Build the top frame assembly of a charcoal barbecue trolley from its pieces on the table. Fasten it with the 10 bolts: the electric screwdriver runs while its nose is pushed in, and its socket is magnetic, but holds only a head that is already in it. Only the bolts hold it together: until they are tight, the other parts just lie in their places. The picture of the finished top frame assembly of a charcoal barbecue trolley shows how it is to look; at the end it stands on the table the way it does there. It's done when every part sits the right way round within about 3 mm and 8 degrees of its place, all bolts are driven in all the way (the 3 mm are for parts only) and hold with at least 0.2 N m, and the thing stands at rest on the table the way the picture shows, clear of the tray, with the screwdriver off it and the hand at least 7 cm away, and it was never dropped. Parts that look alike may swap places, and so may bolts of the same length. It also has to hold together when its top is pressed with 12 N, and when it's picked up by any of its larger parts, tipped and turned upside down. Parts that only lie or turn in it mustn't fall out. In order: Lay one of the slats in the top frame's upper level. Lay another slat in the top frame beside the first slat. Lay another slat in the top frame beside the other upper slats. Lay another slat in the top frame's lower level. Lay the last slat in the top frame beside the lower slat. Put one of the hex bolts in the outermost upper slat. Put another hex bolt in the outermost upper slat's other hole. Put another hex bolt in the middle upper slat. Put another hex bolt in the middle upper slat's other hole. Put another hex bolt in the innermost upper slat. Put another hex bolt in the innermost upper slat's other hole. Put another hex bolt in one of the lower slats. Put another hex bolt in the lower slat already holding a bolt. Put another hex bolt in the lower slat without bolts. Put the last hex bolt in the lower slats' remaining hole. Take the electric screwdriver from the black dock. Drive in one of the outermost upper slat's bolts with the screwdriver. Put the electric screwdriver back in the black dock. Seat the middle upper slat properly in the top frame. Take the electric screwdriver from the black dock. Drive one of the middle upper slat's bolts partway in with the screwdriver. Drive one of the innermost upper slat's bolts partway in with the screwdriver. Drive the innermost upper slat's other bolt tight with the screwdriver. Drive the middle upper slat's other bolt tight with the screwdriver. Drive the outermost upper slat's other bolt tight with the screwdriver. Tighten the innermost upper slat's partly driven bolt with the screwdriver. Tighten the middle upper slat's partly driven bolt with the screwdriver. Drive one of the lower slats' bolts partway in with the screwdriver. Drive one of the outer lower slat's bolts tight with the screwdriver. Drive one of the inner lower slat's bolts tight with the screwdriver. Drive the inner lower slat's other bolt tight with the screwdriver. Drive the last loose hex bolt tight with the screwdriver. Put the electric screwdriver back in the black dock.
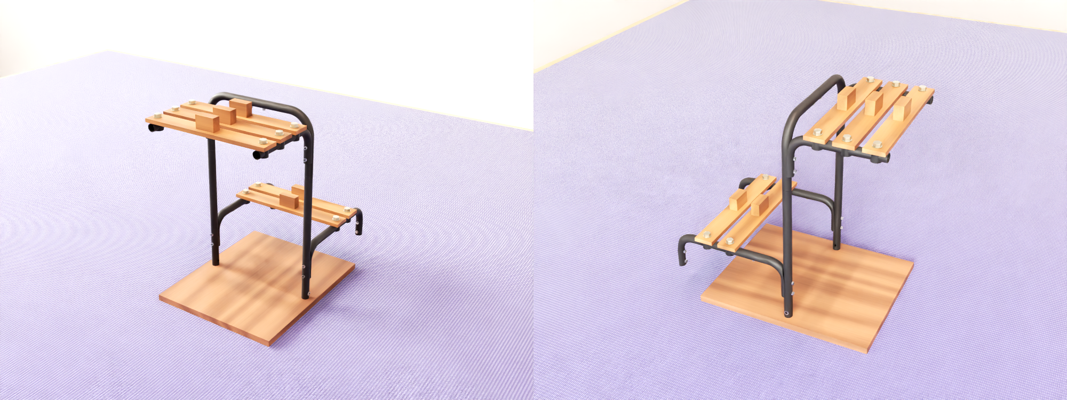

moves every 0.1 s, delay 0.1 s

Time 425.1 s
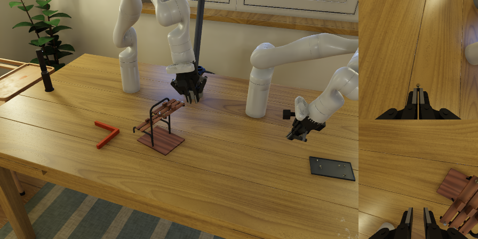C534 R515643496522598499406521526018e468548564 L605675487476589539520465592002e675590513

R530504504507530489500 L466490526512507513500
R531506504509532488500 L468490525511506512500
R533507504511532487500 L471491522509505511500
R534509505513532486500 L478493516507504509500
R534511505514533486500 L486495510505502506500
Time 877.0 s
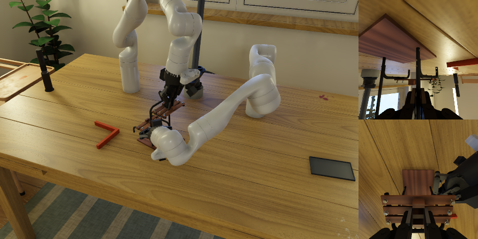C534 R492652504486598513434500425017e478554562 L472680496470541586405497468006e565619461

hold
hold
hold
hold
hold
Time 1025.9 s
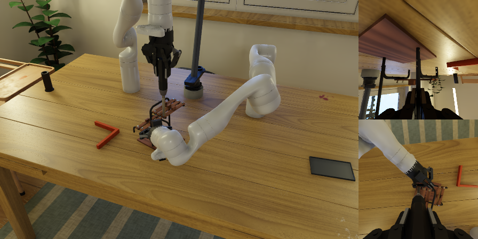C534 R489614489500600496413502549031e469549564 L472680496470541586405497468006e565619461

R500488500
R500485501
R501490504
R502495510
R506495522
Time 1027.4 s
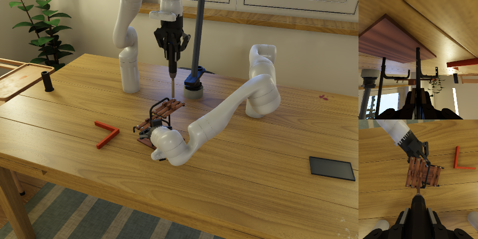C534 R497611517500600496413502549031e467535590 L472680496470541586405497468006e565619461

hold
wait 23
R501501500
R501502500
R501503500
R500504500
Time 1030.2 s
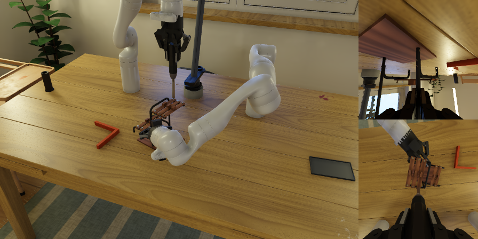C534 R497612516500600496413502549031e467535590 L472680496470541586405497468006e565619461

R500505500
R500507500
R501509500
R501509500
hold
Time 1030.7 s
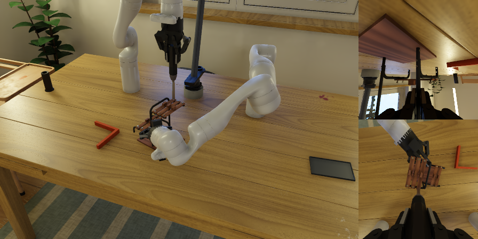C534 R497613516500600496413502549031e467535590 L472680496470541586405497468006e565619461

R500506500
hold
hold
hold
hold
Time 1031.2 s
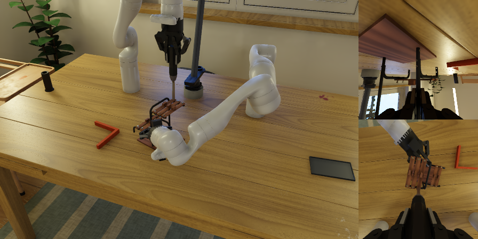C534 R497614516500600496413502549031e467535590 L472680496470541586405497468006e565619461

R500506500
hold
hold
hold
hold
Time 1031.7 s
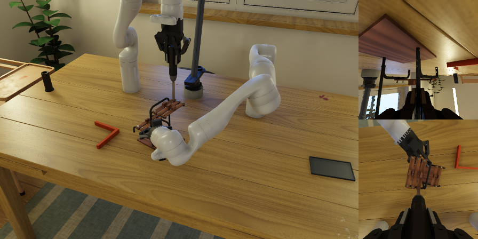C534 R497614516500600496413502549031e467535590 L472680496470541586405497468006e565619461

hold
R500506500
hold
hold
hold
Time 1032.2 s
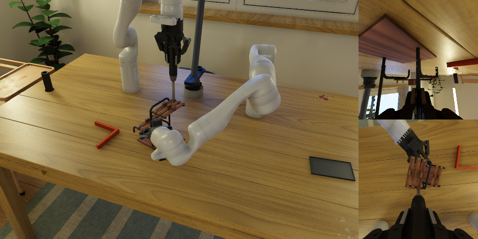C534 R497614516500600496413502549031e467535590 L472680496470541586405497468006e565619461

hold
hold
R501506500
hold
hold
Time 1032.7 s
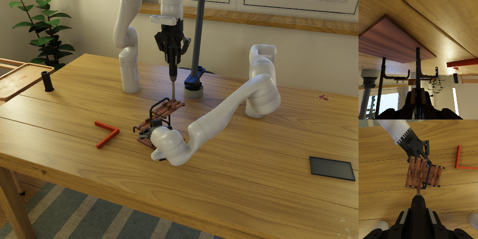C534 R497614516500600496413502549031e467535590 L472680496470541586405497468006e565619461

hold
R500506500
hold
hold
hold
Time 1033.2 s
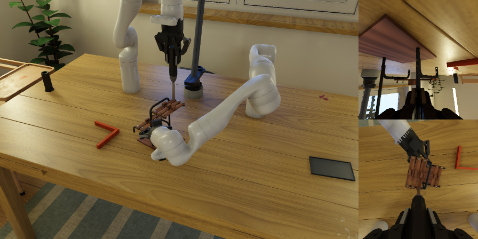C534 R497615516500600496413502549031e467535590 L472680496470541586405497468006e565619461

hold
hold
R500506500
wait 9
R501503501
R501501501
R501500501
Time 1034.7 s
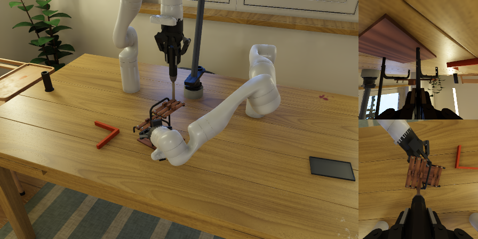C534 R497614516500600496413502549031e467535590 L472680496470541586405497468006e565619461

R500501500
R500501500
hold
hold
hold
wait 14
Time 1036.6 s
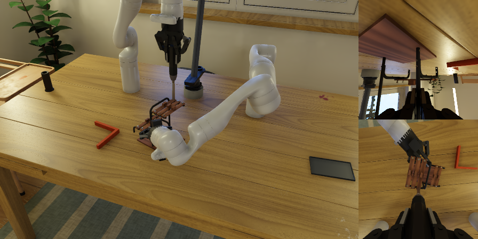C534 R497614517500600495413502549031e467535590 L472680496470541586405497468006e565619461

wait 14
R500498500
R500493500
R500489500
R500485500
R501490498
R504494497
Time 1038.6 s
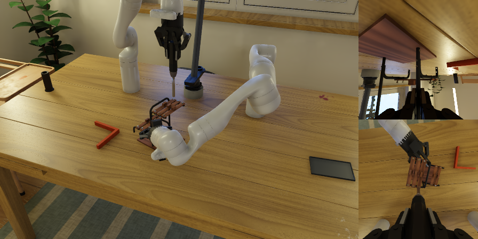C534 R497610517500600496413502549031e467535590 L472680496470541586405497468006e565619461

R509498493
R511502490
R508506492
R503507496
R500504499
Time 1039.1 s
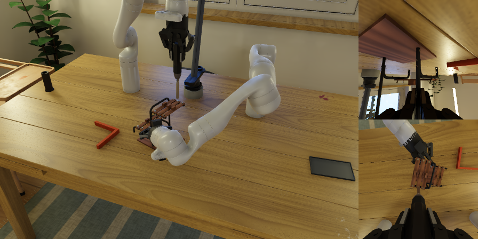C534 R501610513499600496413501549031e470538585 L472680496470541586405497468006e565619461

R500501500
hold
hold
hold
hold
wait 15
